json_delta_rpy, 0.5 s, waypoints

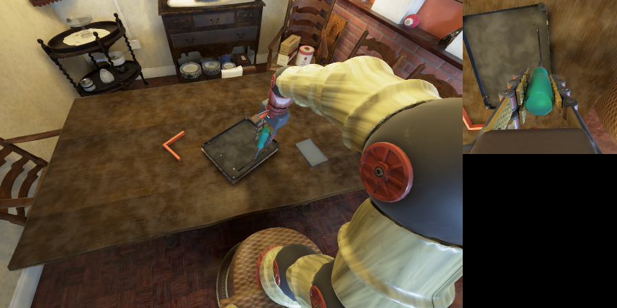R 487 -60 960, 13 5 -99, -91 -40 -14, 33. Base. Camera 46 175 1536, 56 -13 -82, -22 -97 0

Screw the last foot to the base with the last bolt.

{"arm": {"position": {"x": 17.4, "y": 2.8, "z": 22.9}, "rotation": {"roll": -2.6, "pitch": 4.7, "yaw": -0.2}, "grip": 0.00}, "base": {"forward": 0.0, "left": -0.2, "turn_left": 0.0}}
